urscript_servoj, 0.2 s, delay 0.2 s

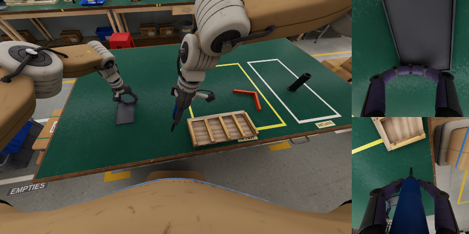R joints 118 1 -105 100 -59 21 24, 341 -4 163, -2 19 -98, -98 17 5, 24, tips 0 -20 146, 0 21 146. L joints 92 11 -128 40 -56 34 41, 530 258 0, 0 -14 -99, -3 99 -14, 0, tips 0 8 128, 0 -7 128. Torso joints 435. Base. Head 0 57. Camera 98 1 530, 54 0 -84, 0 -100 0
servoj([2.0636, 0.0250, -1.8382, 1.7485, -1.0359, 0.3743, 0.4117]) # right
rq_move(206) # right
set_thumb([0.000, -0.020, 0.146]) # right
set_index([0.000, 0.021, 0.146]) # right
servoj([1.5985, 0.1963, -2.2420, 0.7007, -0.9808, 0.5913, 0.7109]) # left
rq_move(255) # left
set_thumb([0.000, 0.008, 0.128]) # left
set_index([0.000, -0.007, 0.128]) # left
set_torso([0.435])
set_base([0.000, 0.000, 0.0000])
set_head([0.0007, 0.9957])

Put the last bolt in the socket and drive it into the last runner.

servoj([2.0657, 0.0256, -1.8369, 1.7487, -1.0369, 0.3763, 0.4119]) # right
rq_move(236) # right
set_thumb([0.000, 0.007, 0.133]) # right
set_index([0.000, -0.018, 0.124]) # right
servoj([1.5973, 0.1929, -2.2449, 0.6952, -0.9783, 0.5956, 0.7097]) # left
rq_move(254) # left
set_thumb([0.000, 0.006, 0.128]) # left
set_index([0.000, -0.003, 0.127]) # left
